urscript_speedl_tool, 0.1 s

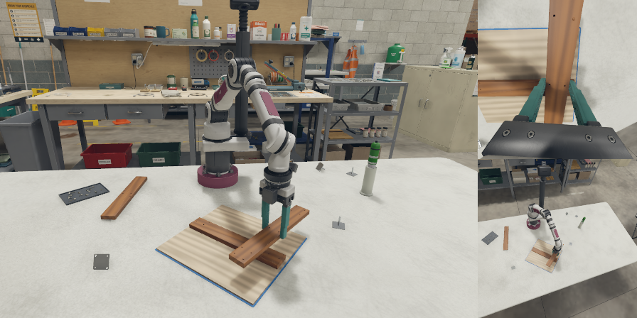R 101 445 638, 1 100 2, 75 1 -66, 46. Camera 1278, 1 36 93, 100 -2 0

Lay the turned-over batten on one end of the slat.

speedl(in_tool([-0.106, -0.020, 0.048, 0.02, -0.05, -0.33]), a=5)
rq_move(139)
